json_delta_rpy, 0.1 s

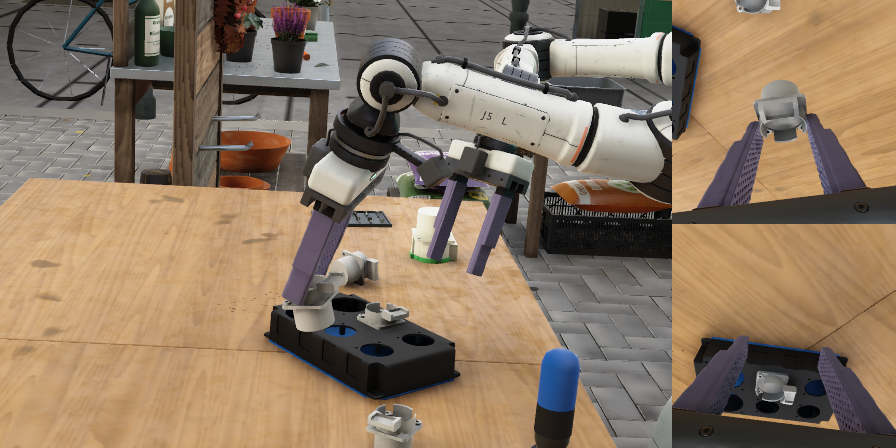R 466 -37 879, 28 22 -94, -61 80 1, 73. L 683 337 963, 28 -24 -93, 36 92 -13, 46. Base. Camera 690 1506 1363, -3 -96 -27, -100 1 6

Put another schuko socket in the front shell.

{"left": {"position": {"x": -1.9, "y": -23.4, "z": -4.7}, "rotation": {"roll": -0.4, "pitch": -0.8, "yaw": -3.1}, "grip": 0.28}}
